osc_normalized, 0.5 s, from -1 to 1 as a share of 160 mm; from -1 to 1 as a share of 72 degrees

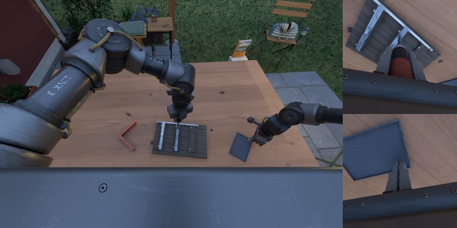R 363 -460 35, 0 0 -100, 82 -57 0, 2. L 440 -40 152, 1 1 -100, 34 -94 -1, 31. Base. Head 0 60. Camera 116 0 762, 50 0 -87, 0 -100 0

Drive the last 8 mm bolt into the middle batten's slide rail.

[0.000, 0.000, 0.000, 0.000, 0.000, 0.000, 1.00, 0.000, 0.000, 0.000, 0.000, 0.000, 0.000, 0.81, 0.000, 0.000, 0.000, 0.000, 0.000]
